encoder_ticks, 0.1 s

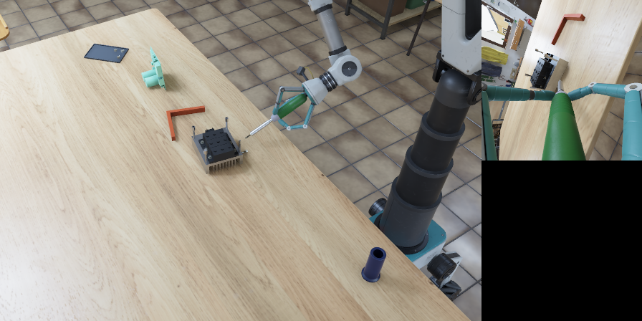R joints 30 71 -116 113 -51 -77 -37, 357 -365 73, 84 -20 -50, -48 17 -86, 21, tips 0 -17 165, 14 9 165, -15 9 165. Torso joints 487. Base. Camera 1102 589 1141, -39 -58 -72, -84 54 1
2390,2851,725,3339,1466,1174,1627,21,0,-17,165,14,9,165,-15,9,165,487,0,0,2048

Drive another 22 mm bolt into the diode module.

2491,2981,779,3529,1726,1333,1484,6,0,-3,158,-6,-3,150,7,-3,148,487,0,0,2048
